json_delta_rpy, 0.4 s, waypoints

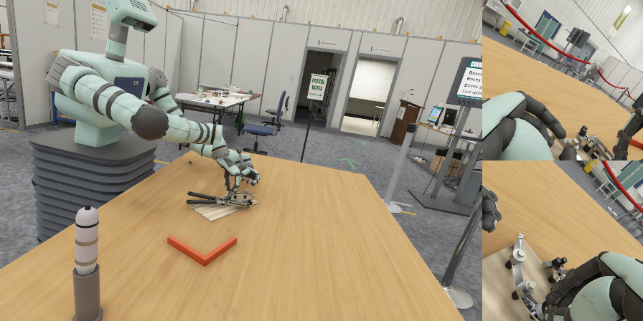R 563 -59 53, 0 0 -100, 91 -42 0, 2, tips 13 32 104, 20 46 105, 5 47 105. L 598 30 53, -25 -95 -18, -97 25 0, 5, tips 15 -27 91, 15 -52 92, 6 -36 62. Base. Camera 739 -944 449, -16 94 -30, 97 21 14

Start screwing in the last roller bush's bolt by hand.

{"right": {"position": {"x": -0.7, "y": 0.8, "z": -1.3}, "rotation": {"roll": 0.0, "pitch": 0.1, "yaw": 0.1}, "grip": 0.15, "thumb": {"thumb_x": 0.0, "thumb_y": -5.2, "thumb_z": 0.0}, "index": {"index_x": 0.0, "index_y": 6.7, "index_z": 0.0}, "middle": {"middle_x": -0.1, "middle_y": 6.0, "middle_z": 0.1}}, "left": {"position": {"x": 0.1, "y": 0.4, "z": -0.1}, "thumb": {"thumb_x": 0.0, "thumb_y": 0.1, "thumb_z": 0.0}, "index": {"index_x": 0.0, "index_y": 0.2, "index_z": 0.1}, "middle": {"middle_x": -0.1, "middle_y": -0.1, "middle_z": -0.1}}, "base": {"forward": -0.1, "left": -0.1, "turn_left": 0.0}}
